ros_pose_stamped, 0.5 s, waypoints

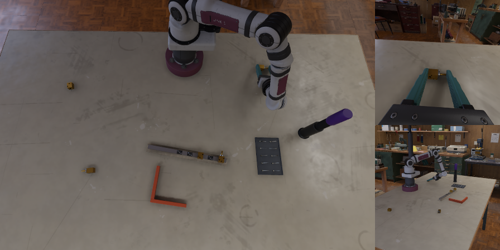R 43 359 19, -89 9 -45, 10 100 0, 45. Camera 559 9 781, -30 1 -95, -1 100 1
pose: {position: {x: 0.0427, y: 0.3591, z: 0.0188}, orientation: {x: -0.042, y: -0.852, z: -0.026, w: 0.522}}
gripper: {position: 0.0453}

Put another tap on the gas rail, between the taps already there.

pose: {position: {x: 0.0955, y: 0.3382, z: 0.0643}, orientation: {x: 0.037, y: -0.883, z: -0.044, w: 0.466}}
gripper: {position: 0.0353}
